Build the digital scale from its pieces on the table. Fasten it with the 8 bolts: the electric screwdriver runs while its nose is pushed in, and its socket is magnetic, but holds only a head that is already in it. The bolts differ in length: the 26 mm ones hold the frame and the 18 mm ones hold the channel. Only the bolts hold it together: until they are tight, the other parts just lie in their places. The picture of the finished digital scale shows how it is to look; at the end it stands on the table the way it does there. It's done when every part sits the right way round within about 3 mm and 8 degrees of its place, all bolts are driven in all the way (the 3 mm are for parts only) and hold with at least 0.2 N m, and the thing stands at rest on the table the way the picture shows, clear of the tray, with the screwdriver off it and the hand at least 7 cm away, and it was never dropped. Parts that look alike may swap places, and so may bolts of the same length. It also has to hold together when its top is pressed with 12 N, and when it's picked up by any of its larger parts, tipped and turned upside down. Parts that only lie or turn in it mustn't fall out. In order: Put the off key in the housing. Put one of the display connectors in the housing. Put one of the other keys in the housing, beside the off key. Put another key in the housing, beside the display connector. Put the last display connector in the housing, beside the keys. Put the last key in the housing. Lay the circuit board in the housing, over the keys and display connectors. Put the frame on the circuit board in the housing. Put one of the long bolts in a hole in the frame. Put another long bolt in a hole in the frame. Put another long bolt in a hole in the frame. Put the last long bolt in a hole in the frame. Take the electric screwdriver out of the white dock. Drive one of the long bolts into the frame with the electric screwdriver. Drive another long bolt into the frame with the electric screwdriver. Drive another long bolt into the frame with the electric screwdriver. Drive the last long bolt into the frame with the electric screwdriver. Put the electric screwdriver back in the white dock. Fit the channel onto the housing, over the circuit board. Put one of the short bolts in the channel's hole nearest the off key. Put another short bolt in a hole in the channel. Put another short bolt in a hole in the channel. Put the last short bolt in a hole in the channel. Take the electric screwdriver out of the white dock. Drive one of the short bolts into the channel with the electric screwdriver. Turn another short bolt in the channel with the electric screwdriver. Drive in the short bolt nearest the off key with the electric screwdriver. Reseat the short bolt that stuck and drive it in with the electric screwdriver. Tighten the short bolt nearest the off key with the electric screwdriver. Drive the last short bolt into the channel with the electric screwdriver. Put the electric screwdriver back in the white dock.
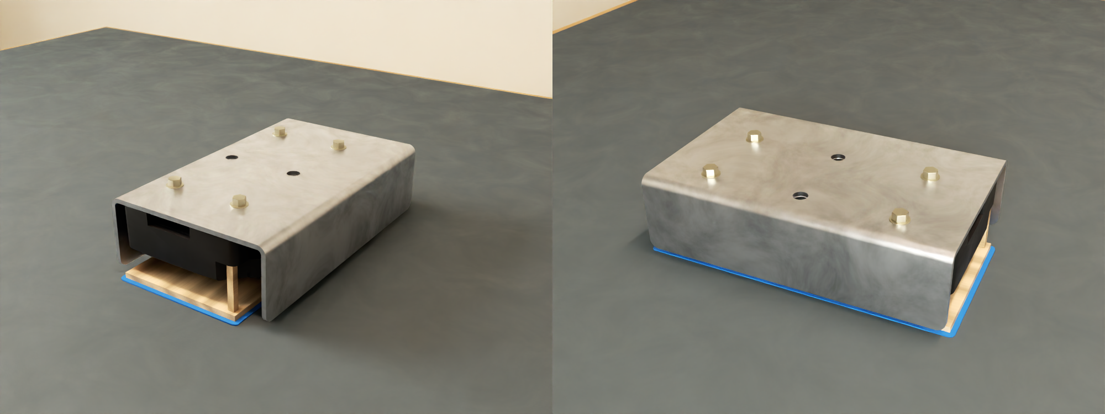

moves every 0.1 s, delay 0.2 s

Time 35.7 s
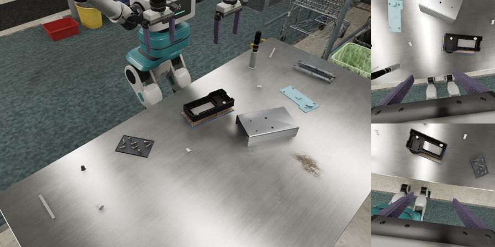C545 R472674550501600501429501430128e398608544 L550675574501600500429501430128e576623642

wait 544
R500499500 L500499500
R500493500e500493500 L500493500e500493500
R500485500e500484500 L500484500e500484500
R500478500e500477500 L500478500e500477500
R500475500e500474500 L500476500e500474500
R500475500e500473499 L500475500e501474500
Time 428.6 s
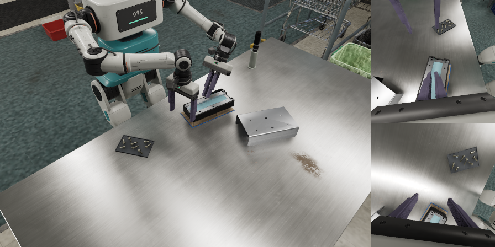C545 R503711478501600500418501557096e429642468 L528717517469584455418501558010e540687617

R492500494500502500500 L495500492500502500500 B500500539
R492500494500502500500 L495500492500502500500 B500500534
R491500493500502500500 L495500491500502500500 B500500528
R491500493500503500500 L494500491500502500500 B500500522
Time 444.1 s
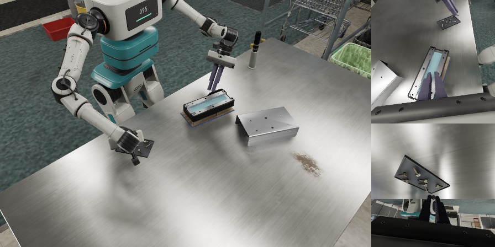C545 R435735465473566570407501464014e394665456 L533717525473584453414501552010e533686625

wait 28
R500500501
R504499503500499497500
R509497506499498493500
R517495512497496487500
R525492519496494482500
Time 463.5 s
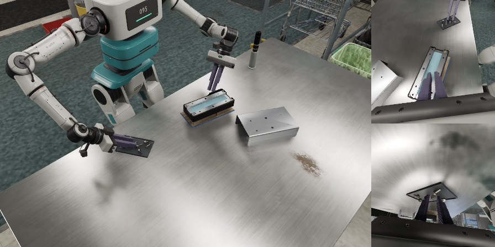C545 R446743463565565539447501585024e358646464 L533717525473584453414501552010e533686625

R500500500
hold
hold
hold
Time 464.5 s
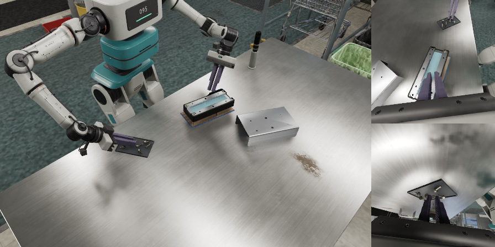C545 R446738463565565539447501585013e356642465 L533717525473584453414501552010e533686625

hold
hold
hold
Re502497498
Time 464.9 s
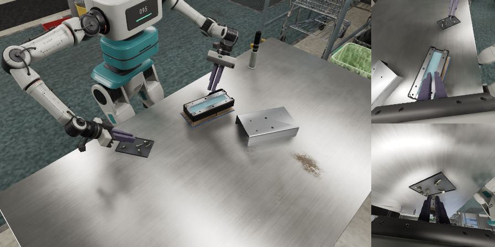C545 R446735463565565539447501585013e355641466 L533717525473584453414501552010e533686625

hold
hold
hold
hold
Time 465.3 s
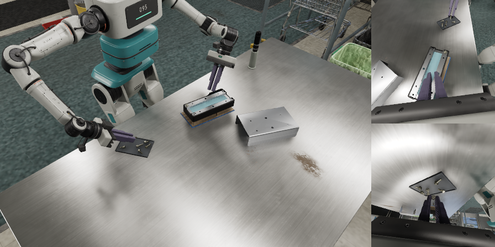C545 R446735463565565539447501585013e356640465 L533717525473584453414501552010e532685625

hold
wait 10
R504499501498499499500 L500498504501500499500
R510497504495497498500 L500495510503500498500
R518493509491493497500 L501491520507500496500
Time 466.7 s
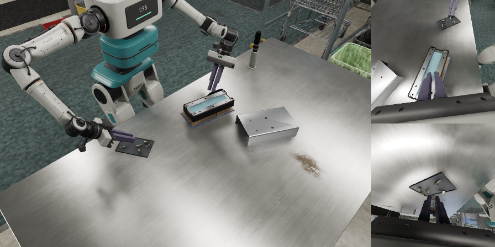C545 R446735463565565539447501585013e356640465 L533717525473584453414501552010e533685626

R526490514487490495500 L502487529510500494500
R534488518483486494500 L502482538512500493500
R539486522480484493500 L503480545515500492500
R542484523479483492500 L503478548517500491500e518466513
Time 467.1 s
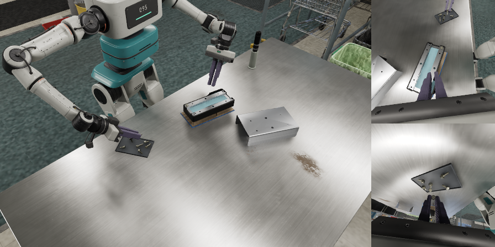C545 R455732468564568537438518576013e357642465 L533713536480591463414502551010e536680629

R544482523479482492500 L503478548517501490500e520454516
R544482523479481493500 L504479545515501491500e516455515
R544482523478481494500 L503481539513500493500e511461512
R544483523478482494500 L502486530511500495500e507471508
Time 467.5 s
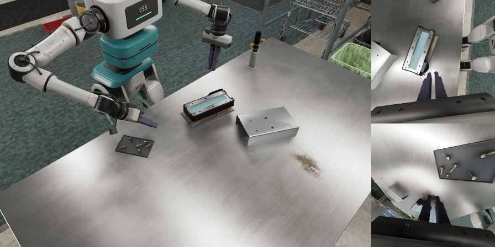C545 R474724478563571532424546546013e365649461 L534703556494599485415503552010e543663636

R543483522479482494500 L501490520508500497500
R542486522479481494500 L500495511e502491502
R542490523479480495500 L500498504
R543493524479480496500e556515496
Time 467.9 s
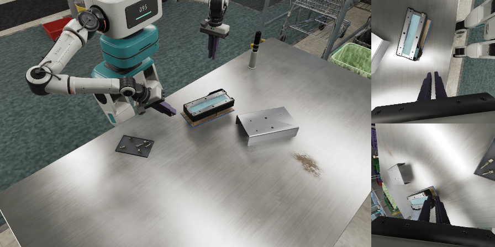C545 R494717489561575526422562506013e382660457 L535697568501600499415502552010e545654639

R545496524479480496500
R545499524480480496500
R544500525480480497500
R543500526480480498500
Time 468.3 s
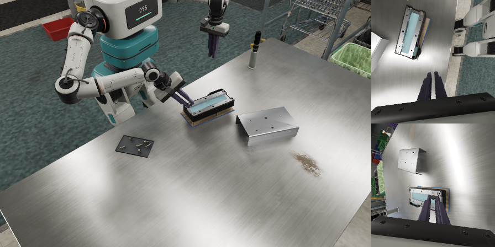C545 R513715499559578520431562462013e408665457 L535697568501600499415501552010e545654639

R543500526480480498500
R544500526480479498500
R544500525481479498500
R543502524482479499500
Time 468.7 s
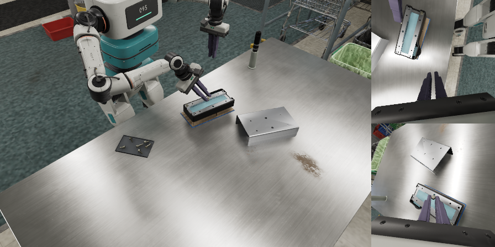C545 R533715511556582514451546426013e434664465 L535697568501600499415501552010e545654639

R540505523483480499500
R533508519486484499500
R525512515490488500500
R515516509494493500500
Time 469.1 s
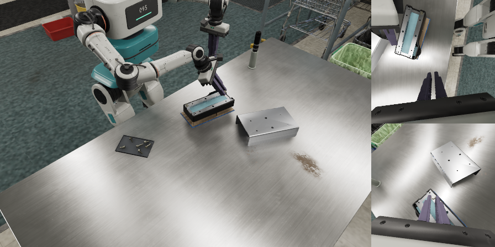C545 R552716522554584508479523405013e454659478 L535697568501600499415501552010e545654639

R506517503497497499500
R501514500
R500509499
R500504500
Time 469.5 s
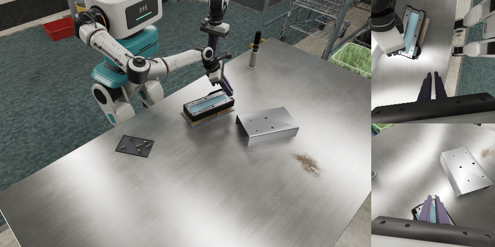C545 R557722525553585506488514402013e457661482 L535697568501600499415501552010e545654639

hold
hold
R500500500
hold
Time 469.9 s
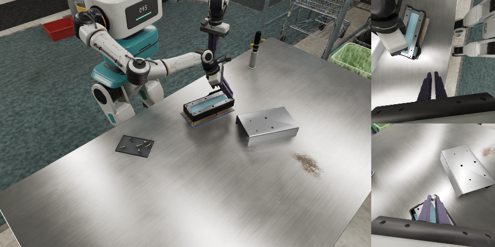C545 R557724525553584506488515402013e457661482 L535697568501600499415501552010e545654639

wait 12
R500501500
R500502500
R500504500500500501500
R500504500
R500503500
R500503500
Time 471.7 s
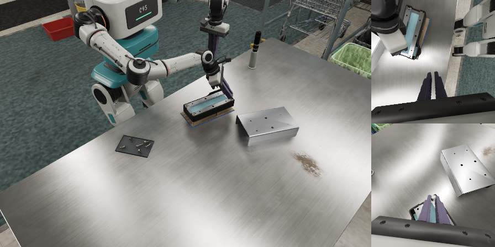C545 R557725525553585506488515402013e457662483 L535697568501600499415501552010e545654639

hold
R500501500
hold
hold
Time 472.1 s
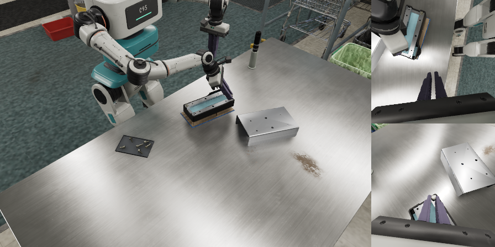C545 R557726525553585506488515402013e457662483 L535697568501600499415501552010e545654639

hold
Re502492499
hold
hold
hold
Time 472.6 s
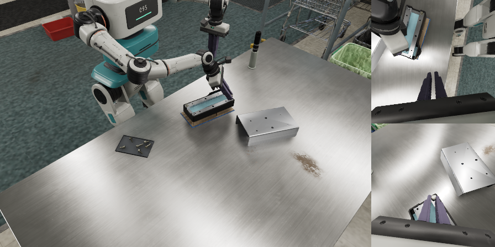C545 R557726525553585506488515402013e458660483 L535697568501600499415501552010e545654639

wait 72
R500501500
R500502500500500500515
R500502500500500500509
hold
hold
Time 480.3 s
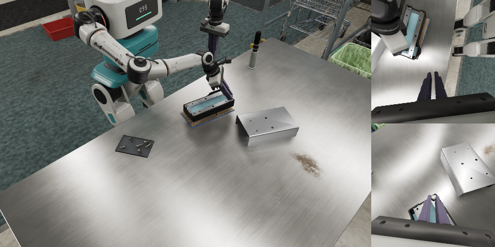C545 R557727525552585506488515402013e458661483 L535697568501600499415501552010e545654639

hold
hold
hold
hold
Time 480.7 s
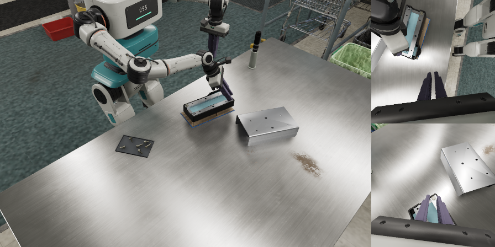C545 R557727525553585506488515402022e458661483 L535697568501600499415501552010e545654639

hold
R499497500
R499494500
R497488499
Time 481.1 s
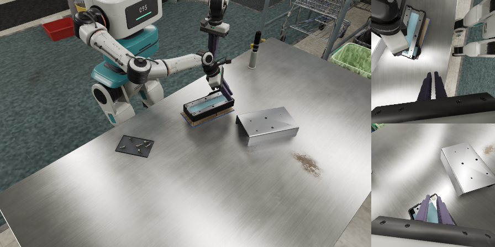C545 R557726525553585506488515402022e458660483 L535697568501600499415501552010e545654639

R495482499
R492475497501501500500
R487473495503503500503
R481478490507507500500
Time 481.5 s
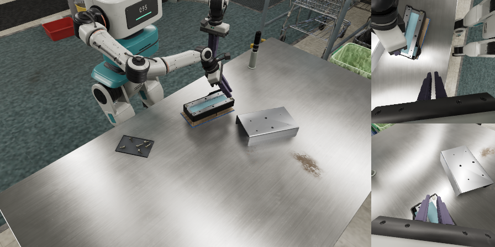C545 R555719524553585506487515402022e456657480 L535697568501600499415501552010e545654639

R474487484511511501500
R467497478515515502496
R463506474519518502495
R461511472520520502500
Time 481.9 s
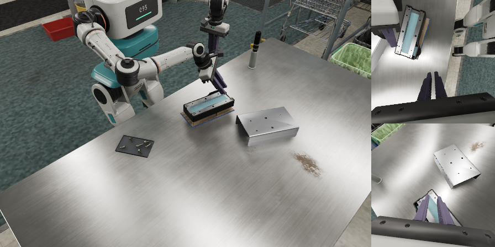C545 R543712517553584511471530409025e445656469 L535697568501600499415501552010e545654639

R461512471520520503505
R462512471520519504500
R462512470521519504500
R461511471521519505500
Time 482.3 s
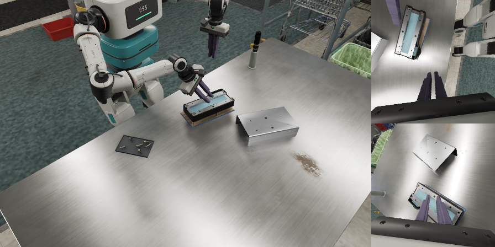C545 R526717504555581520445553435020e422662459 L535697568501600499415501552010e545654639

R460511472520519506500
R460511471520519506503
R459512471521518506500
R459511471521518507495
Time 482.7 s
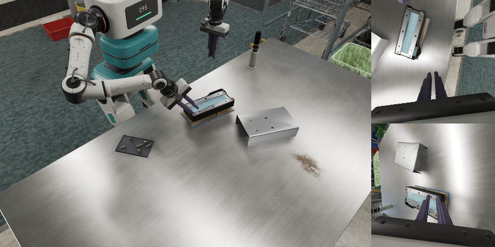C545 R508722491556578529426562473023e398663456 L535697568501600499415501552010e545654639

R459510471520518508500
R460509472520517509500
R461510471521517510505
R461511471521517510500
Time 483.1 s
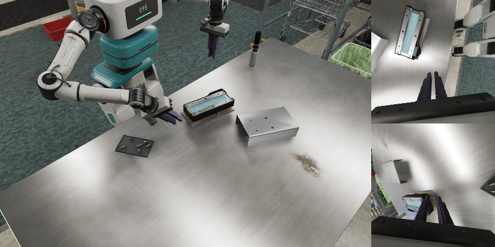C545 R490727479556574537418555515023e380659457 L535697568501600499415501552010e545654639

R460512472520517510500
R460512472520517511500
R460511471520516511500
R464510473519514510500
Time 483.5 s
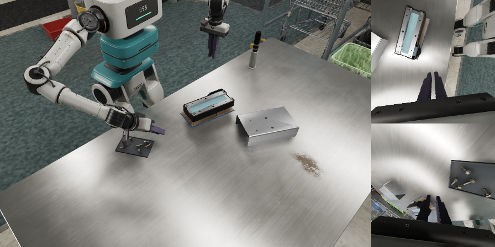C545 R472732466555570545419531551018e371655459 L535697568501600499415501552010e545654639

R469510478516512510500
R477508484511509508500
R485505490507505505500
R492502495504503503500
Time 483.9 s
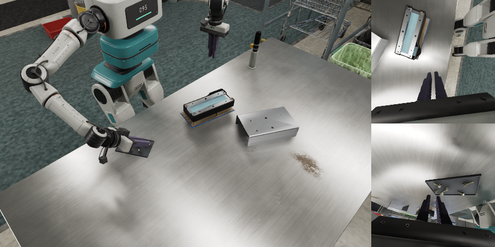C545 R459735456555566551428505570018e369656460 L535697568501600499415501552010e545654639

R498501498501501501500
hold
hold
hold
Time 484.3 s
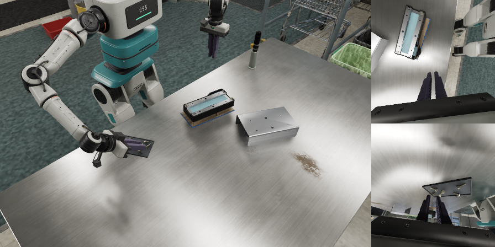C545 R457736454555565552430501571018e369656460 L535697568501600499415501552010e545654639

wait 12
R501501502
R503504504500501500500
R505508507
R509511509
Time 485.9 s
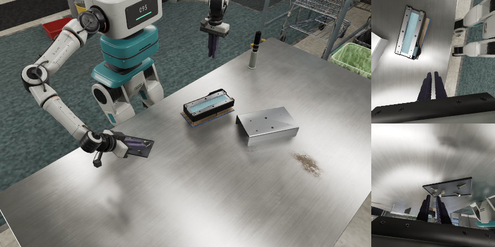C545 R457736455555566552430501571018e369656460 L535697568501600499415501552010e545654639

R510512509
R508510508500501500500
R505507506
R503504503500500500489
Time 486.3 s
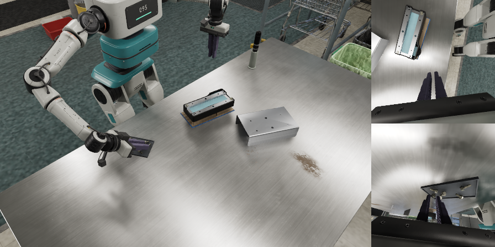C545 R461741458555565552431501572018e371659460 L535697568501600499415501552010e545654639

hold
R501500500
hold
hold
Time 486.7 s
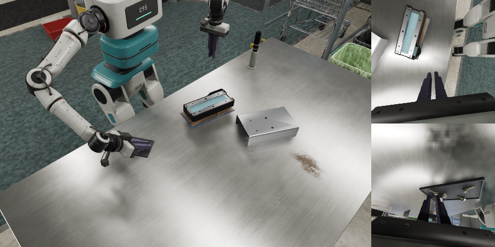C545 R462742460555565552431501572013e372660460 L535697568501600499415501552010e545654639

hold
hold
R499495500
R499488500
R500484500
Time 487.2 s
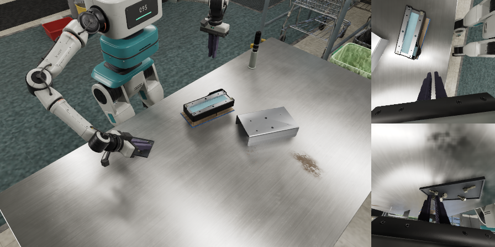C545 R462742460555565552431501572013e371659460 L535697568501600499415501552010e545654639

R500483500
R500488500
R501495500
hold
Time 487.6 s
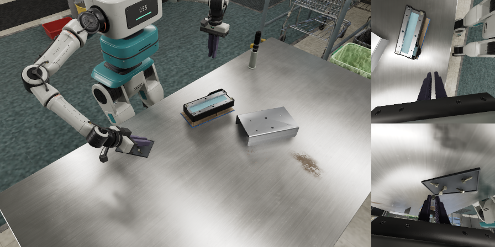C545 R462735460555566551431501572013e369656460 L535697568501600499415501552010e545654639

hold
R500500500e497509504
hold
hold
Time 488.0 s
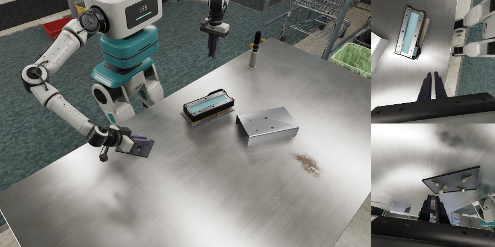C545 R462735460555565552431502572013e369657461 L535697568501600499415501552010e545654639

hold
hold
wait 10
R503498502498498498500
R506497505494495496500
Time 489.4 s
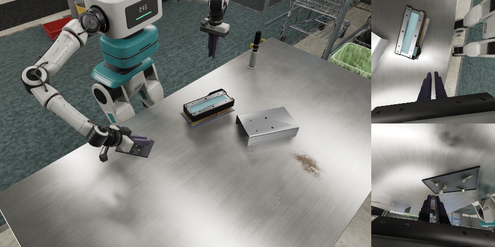C545 R462735460555565552431501572013e368658461 L535697568501600499415501552010e545654639

R511495510488491493500
R517493514483487490500
R522492516478483488500
R526490518475479487500
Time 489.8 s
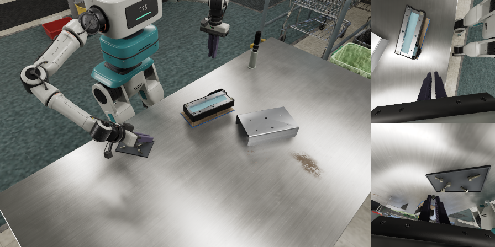C545 R467733464555568548423520560013e368657461 L535697568501600499415501552010e545654639

R527490520473477487500
R528490522473477487500
R528488522473476487500
R527487521473475489500
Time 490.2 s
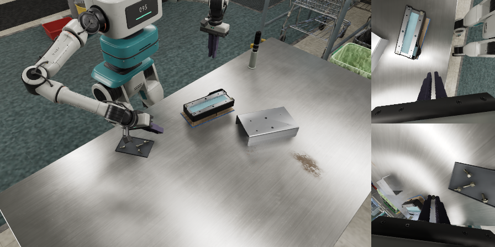C545 R479729472555574537417553517013e371658460 L535697568501600499415501552010e545654639

R527488520473475491500
R527489519473475491500
R527489520473475492500
R527489521473474493500
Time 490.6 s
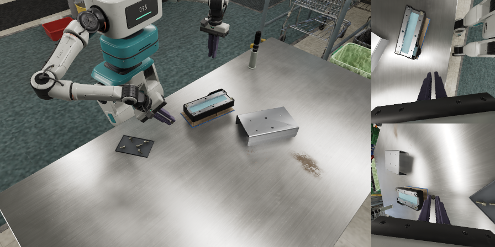C545 R491724481555579527431561461013e379663458 L535697568501600499415501552010e545654639

R527489521473474495500
R526489521473474496500
R524492519475475497500
R522497517478478498500
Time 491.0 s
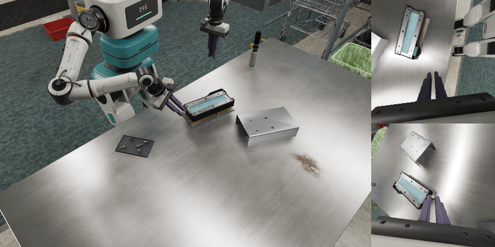C545 R503718491554583515461540417013e396667457 L535697568501600499415501552010e545654639

R518504512483483499500
R513509509488488499500
R506513505494493499500
R502514502498497500500
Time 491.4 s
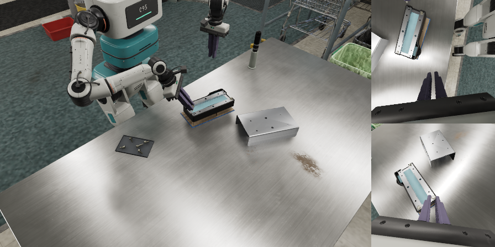C545 R511719497553585506487515402013e409669459 L535697568501600499415501552010e545654639

R500511501
R500506500
hold
hold
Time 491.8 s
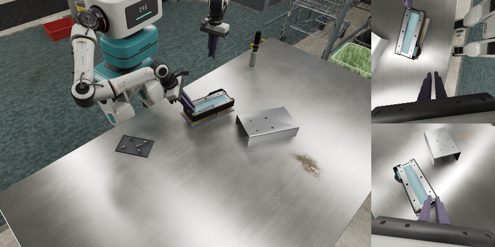C545 R512724497553585506490513401013e409671460 L535697568501600499415501552010e545654639

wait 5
R500500500499500500500
hold
hold
hold
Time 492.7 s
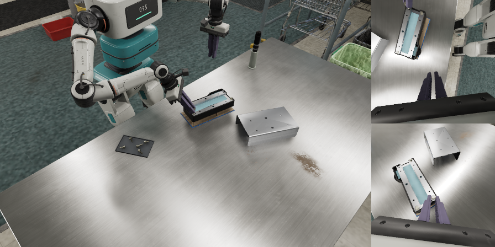C545 R512724497553585506490513401013e409671460 L535697568501600499415501552010e545654639

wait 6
R500501500
R501503501501500499500
R501504501
R500504500
R500503500
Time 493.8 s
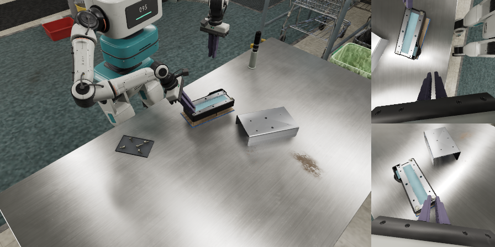C545 R512725497553584506490514401013e409672460 L535697568501600499415501552010e545654639

R500503500
hold
hold
hold
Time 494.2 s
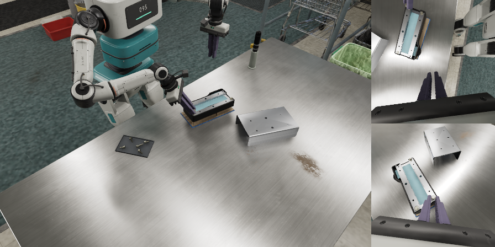C545 R512726497553584506490514401013e409672460 L535697568501600499415501552010e545654639

hold
Re501496498
hold
hold
hold
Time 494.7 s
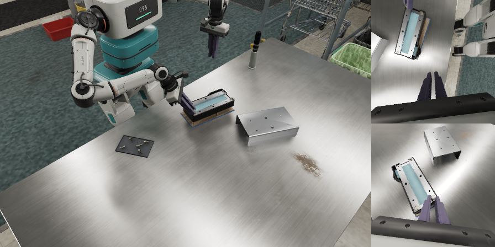C545 R512726497553584506490514401013e409671460 L535697568501600499415501552010e545654639

hold
R500500500
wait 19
R500501500
R500502500
R499503500500500500514
R499502500500500500509
hold
